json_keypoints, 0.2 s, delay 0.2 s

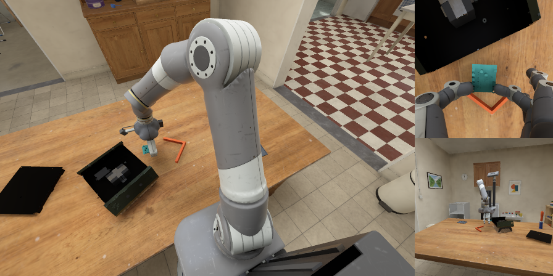R 539 164 126, 1 12 -99, 100 -3 1, 38, tips 0 -32 158, 30 95 176, 0 29 160, -30 94 176. Base. Camera 8 125 782, 56 -26 -79, -42 -91 0
{"arm": {"points": [537.8, 150.3, 244.7, 510.2, 165.3, 125.3, 568.5, 163.3, 125.8], "thumb": [0.0, -32.3, 158.5], "index": [30.3, 94.9, 176.2], "middle": [0.0, 29.3, 160.0], "ring": [-30.3, 94.4, 176.2]}, "base": [0.0, 0.0, 0.000]}

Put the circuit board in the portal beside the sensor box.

{"arm": {"points": [528.2, 195.3, 251.9, 514.1, 215.5, 132.5, 555.3, 201.5, 133.2], "thumb": [0.0, -24.9, 155.2], "index": [30.3, 95.1, 175.9], "middle": [0.0, 16.3, 154.1]}, "base": [0.2, 0.0, 0.000]}
